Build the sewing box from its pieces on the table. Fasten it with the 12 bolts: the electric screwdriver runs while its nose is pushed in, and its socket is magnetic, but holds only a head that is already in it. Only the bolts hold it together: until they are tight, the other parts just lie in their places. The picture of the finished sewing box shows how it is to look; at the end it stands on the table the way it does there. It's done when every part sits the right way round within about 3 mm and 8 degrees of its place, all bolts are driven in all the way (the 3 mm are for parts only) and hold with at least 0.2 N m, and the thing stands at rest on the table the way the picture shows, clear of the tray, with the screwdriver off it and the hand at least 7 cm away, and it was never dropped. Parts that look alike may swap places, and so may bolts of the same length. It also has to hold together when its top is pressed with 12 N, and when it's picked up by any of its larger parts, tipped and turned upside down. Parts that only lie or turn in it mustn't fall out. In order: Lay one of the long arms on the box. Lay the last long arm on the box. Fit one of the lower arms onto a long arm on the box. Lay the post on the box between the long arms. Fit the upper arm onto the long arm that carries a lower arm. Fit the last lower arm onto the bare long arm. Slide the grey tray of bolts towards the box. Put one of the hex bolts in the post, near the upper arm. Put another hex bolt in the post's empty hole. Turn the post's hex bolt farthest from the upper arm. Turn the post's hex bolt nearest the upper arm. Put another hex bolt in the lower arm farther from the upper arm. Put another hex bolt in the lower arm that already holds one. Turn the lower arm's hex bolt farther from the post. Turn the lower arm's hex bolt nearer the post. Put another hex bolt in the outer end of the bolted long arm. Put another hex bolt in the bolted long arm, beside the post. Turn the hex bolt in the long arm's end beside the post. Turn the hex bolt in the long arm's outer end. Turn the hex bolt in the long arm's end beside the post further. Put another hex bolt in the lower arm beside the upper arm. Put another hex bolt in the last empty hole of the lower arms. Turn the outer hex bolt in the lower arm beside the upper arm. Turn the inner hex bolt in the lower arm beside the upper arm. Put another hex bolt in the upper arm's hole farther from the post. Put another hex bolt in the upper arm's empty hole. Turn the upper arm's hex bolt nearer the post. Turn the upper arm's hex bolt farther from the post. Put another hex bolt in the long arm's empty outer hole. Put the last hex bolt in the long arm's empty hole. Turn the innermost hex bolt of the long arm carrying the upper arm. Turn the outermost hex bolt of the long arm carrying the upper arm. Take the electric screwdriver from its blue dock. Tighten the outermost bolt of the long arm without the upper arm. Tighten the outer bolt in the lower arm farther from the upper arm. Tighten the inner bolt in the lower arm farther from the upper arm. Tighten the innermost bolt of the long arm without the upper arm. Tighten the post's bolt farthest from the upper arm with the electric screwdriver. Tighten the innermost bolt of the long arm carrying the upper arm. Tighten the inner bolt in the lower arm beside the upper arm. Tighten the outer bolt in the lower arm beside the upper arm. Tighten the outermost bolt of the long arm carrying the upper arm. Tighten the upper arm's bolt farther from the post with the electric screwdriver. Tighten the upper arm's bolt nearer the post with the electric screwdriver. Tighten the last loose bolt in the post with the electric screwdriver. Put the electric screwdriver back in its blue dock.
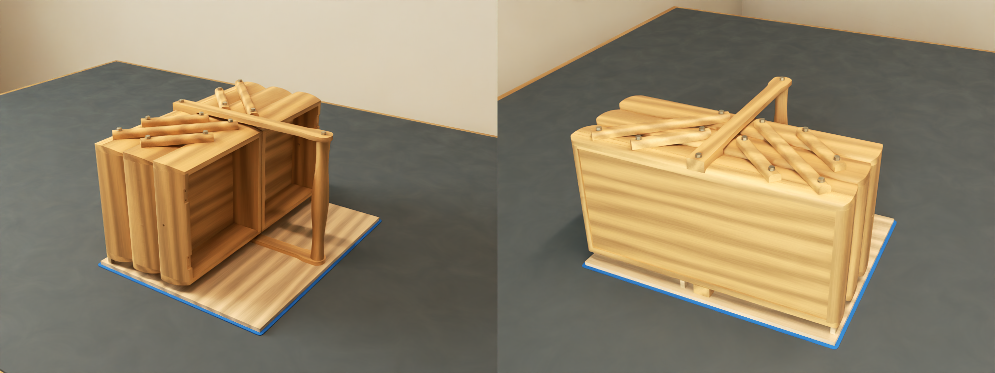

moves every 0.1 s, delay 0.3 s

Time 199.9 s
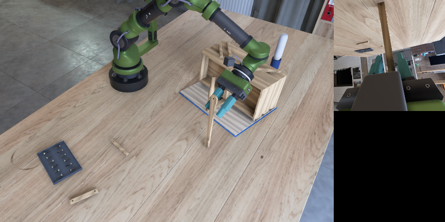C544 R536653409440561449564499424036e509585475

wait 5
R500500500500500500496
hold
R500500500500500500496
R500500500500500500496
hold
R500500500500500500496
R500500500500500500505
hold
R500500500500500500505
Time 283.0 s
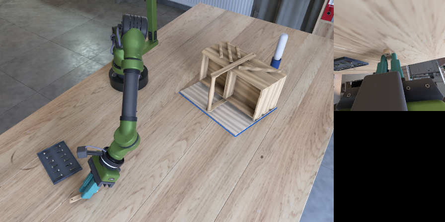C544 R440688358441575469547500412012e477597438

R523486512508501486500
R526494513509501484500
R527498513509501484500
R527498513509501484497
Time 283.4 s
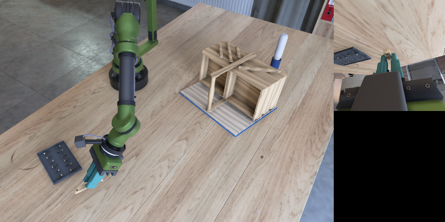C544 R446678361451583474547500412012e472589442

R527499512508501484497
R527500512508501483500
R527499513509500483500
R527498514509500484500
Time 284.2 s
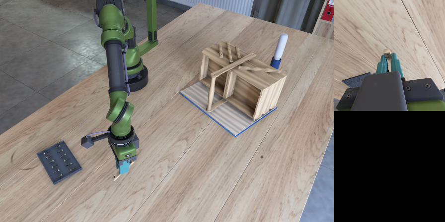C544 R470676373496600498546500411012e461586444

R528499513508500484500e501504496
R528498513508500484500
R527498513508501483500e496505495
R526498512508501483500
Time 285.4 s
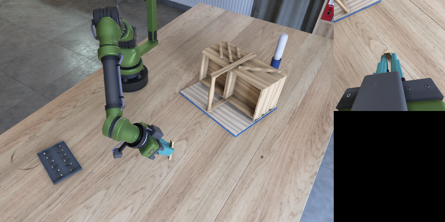C544 R504674389562573529543500410012e459591439

R501508500
hold
hold
hold
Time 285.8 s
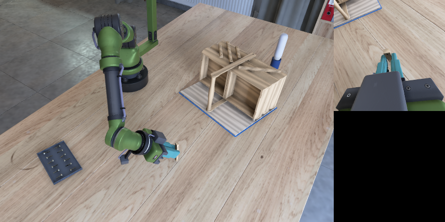C544 R508680391568567532542500409012e460596436

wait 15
R500502500
R500503501
R500503501
R500502500
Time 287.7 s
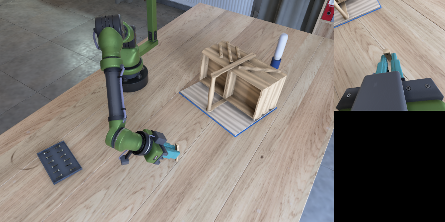C544 R508680391567567532542500409012e460596436

R499502499
R499502499
R500502500
R500502500
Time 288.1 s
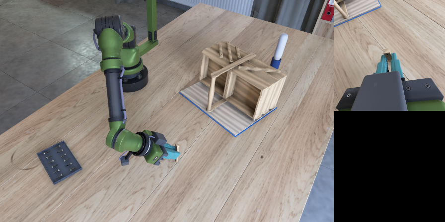C544 R508681391567567532542500409012e460597435

R500502500
hold
hold
hold
hold
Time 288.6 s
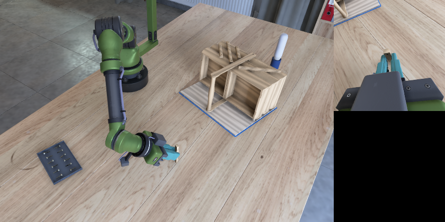C544 R508682391568566532542500409012e460597435

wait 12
R500502500500500500515
hold
R500502500500500500509
hold
hold
hold
hold
hold
R500500500500500501506
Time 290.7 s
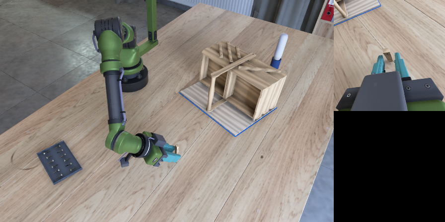C544 R508682391568566532542500409027e460598435

R500499500498500504500
R501499500496500508515
R502499501495500512500
R502500501493500514520
R502499501492500516500
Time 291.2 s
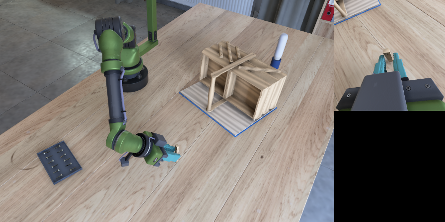C544 R508682391566568531542500409021e461597435

R501498500492500517500
R501499500493500516500
R501500501493500516500
R501500501493500516500
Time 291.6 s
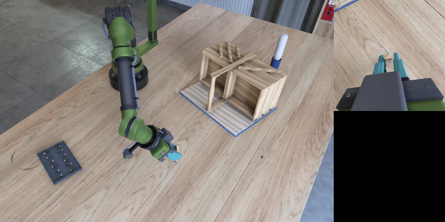C544 R509682391551583524542500409029e468590441

R501500501492500516500
R500500501492500517500
R501500501492500517500
R501500500493500516500
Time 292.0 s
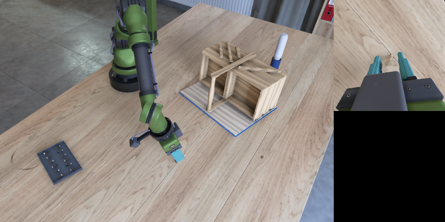C544 R509682391530594514542501409041e477585447

R501500500493500516500
R501500500492500517500
R501500500492499517500
R501500500493499516500
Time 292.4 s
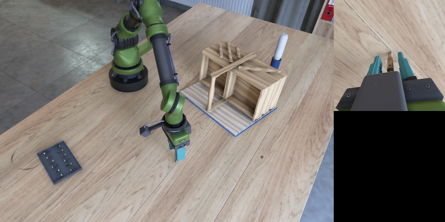C544 R509682392506600503542500409041e486583453

R501500501493500516500
R501500501492500516500e529511515
R501500501492500516500
R501500501492500516500
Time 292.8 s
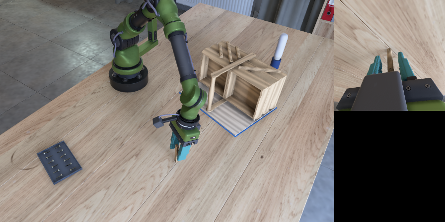C544 R510682392481598492542501409041e497585459

R500500500492500517500
R501500499492500517500
R501500499493500516490
R501500500493500516500
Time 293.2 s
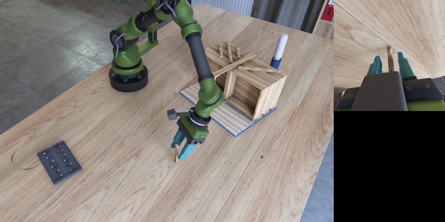C544 R510682392459589481542500409041e508590465

R500500500492500516500
R501500500493500513500
R501499500495500510500
hold
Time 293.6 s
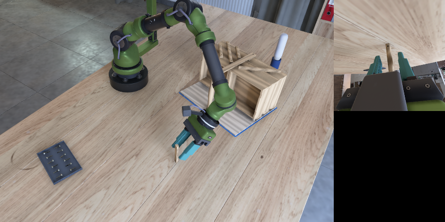C544 R510682392439574472542500409041e518599469

hold
hold
hold
hold
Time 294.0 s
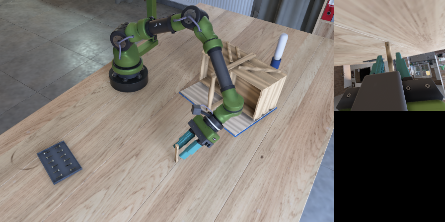C544 R510681392429562467542500409031e523606472

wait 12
R500500500500500500496
hold
R500500500500500500496
hold
R500500500500500500496
hold
R500500500500500500496
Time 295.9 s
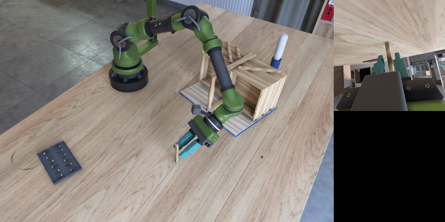C544 R511681392429562467542500409027e523606472

hold
R500500500500500500496
hold
R500500500500500500496
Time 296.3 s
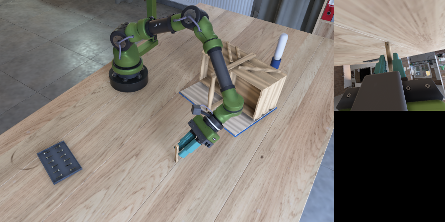C544 R511681392429562467542500409019e523606472

hold
R500500500500500500497
hold
R500500500500500500497
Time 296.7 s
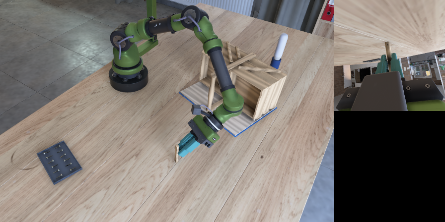C544 R511681392429562467542500409012e523606472

R500500500500500500497
R500500500500500500497
R500500500500500500497
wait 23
R500498500
R500493500
R502485502500501499500
R505477507501502497500
R512472515503503493500
R520471525505505488500
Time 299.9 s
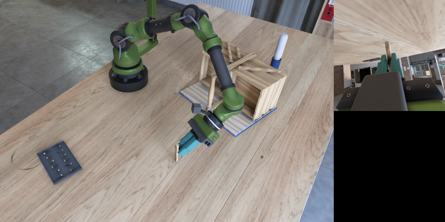C544 R511679392429562467542500409012e523605472

R526473531506506485500
R528473532507506484500
R529474532507507483500
R530474533506507483500
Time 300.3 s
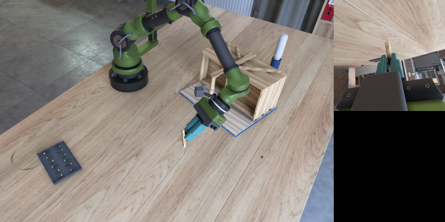C544 R517668400436573474537499407012e519596476

R530473534505507483500
R530471533505507483500
R529471532505507483500
R528473531504506482500e483483513
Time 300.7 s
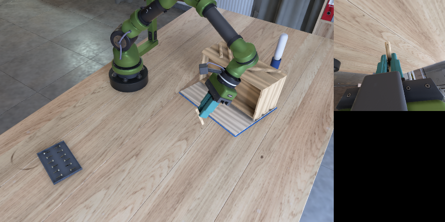C544 R530656414454588486527499404012e511585480

R528478531504506482500
R529482532503507483500
R530486532503507483500
R530491531502507482500
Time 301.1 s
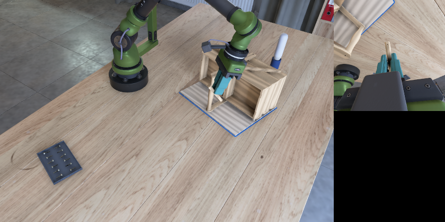C544 R542644428478597495518499402012e503576486

R530495531502506482500
R531497531501506482500
R531498530501507482500
R531498530501507482500
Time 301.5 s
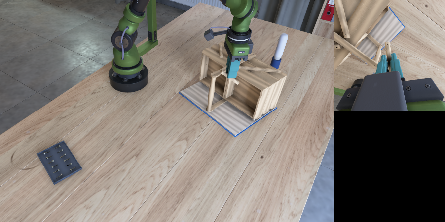C544 R555639441504600500508500400012e495571491

R530498530500506482500
R528497530499506482500
R528497530499507481500
R528497529499507481500
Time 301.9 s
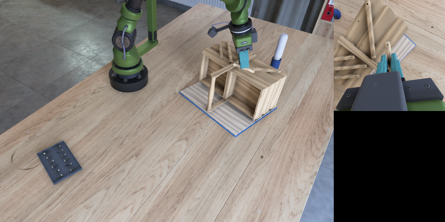C544 R568638454529596499498500400012e488567496

R525503526499506484497
R520512521498504488500
R512516512499503492500
R505514504
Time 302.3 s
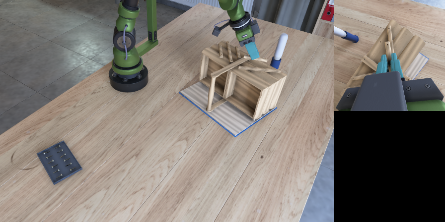C544 R580638467553584494488500401011e482564500

R501509501
R500505500
hold
hold
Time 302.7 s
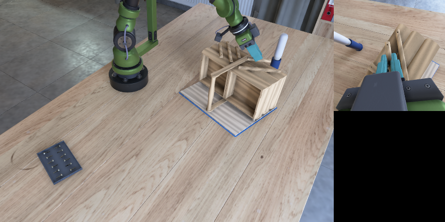C544 R585643471561579491484501401011e483565501

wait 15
R500501500
R500503500
R501505500499499500500
R501505500
R501504500
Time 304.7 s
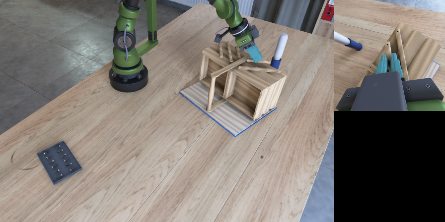C544 R585644471561579491484501401012e484565501

R500504500500500499500
R500504500
R500503499
R500502500
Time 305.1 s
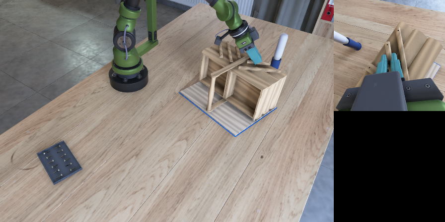C544 R585646472561579491485500401012e485565501

R500501500
R500501500
hold
hold
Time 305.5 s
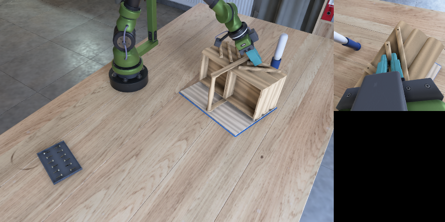C544 R585648471562578491485500401012e485565500

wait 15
R500501500
hold
hold
hold
hold
hold
hold
hold
hold
hold
hold
hold
hold
hold
hold
R500501500500500501514
R500501500500500501508
R500501500500500500500
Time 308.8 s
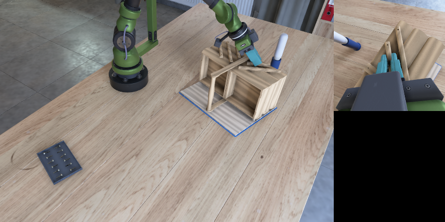C544 R585648471562578491485500401012e485565500

hold
hold
hold
hold
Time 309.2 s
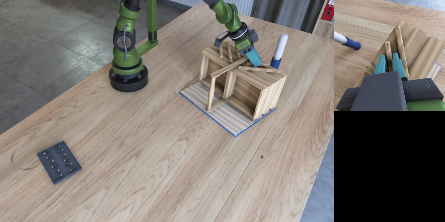C544 R585648471561578491485500401020e486565500

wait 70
R500497500
R500492499500500500511
R498487495500502500500
R496484489500504501540
R491487476501507502500e497499503
R486496462502512503540
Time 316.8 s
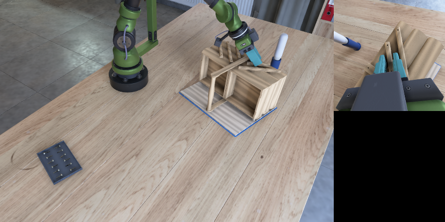C544 R585647471561578491485500401020e485565500

R482501454502515504530
R479502451501516504527
R477501452501515504500
R475501454502515504500
